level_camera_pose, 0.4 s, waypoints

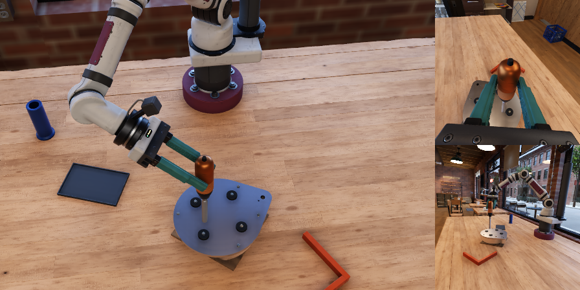R -23 711 521, 83 50 -27, -30 -1 -95, 35. Camera 954, 0 77 64, 100 0 0
R494678380583550473470499405035

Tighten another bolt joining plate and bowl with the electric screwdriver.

R508677373583549472469500405025
